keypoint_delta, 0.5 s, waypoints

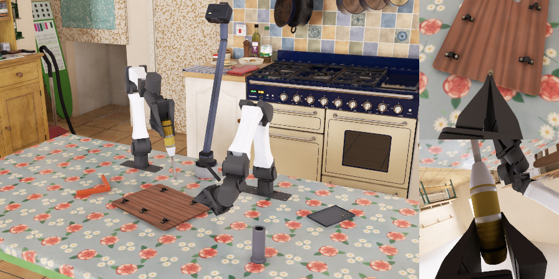R -150 560 1729, 40 35 -85, 91 -8 40, 36. L -50 762 1622, -65 67 35, 59 17 79, 1. Camera 1600, 0 32 95, 100 1 0

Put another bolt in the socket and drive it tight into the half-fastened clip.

R500500500510499504490501496 L444501545505470543508477551
